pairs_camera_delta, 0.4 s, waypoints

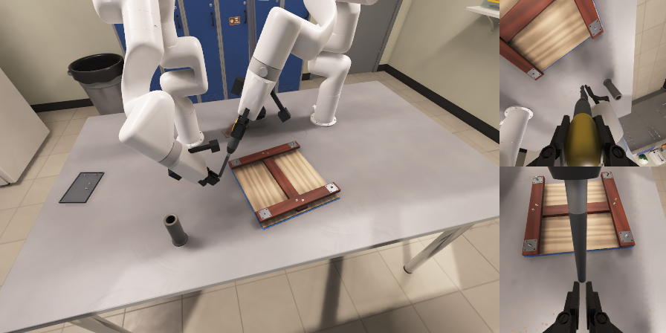R -122 34 715, 56 44 70, 31 67 -68, 9. L -26 -108 625, -38 75 54, -14 53 -83, 34. Camera 658, -2 -71 -71

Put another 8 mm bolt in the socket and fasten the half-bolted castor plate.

R: position x=-77 y=+7 z=+11 rotation rx=+12.9 ry=+10.8 rz=+20.3 grip=+1 | L: position x=-25 y=-43 z=+62 rotation rx=+1.8 ry=+22.2 rz=-0.8 grip=-34
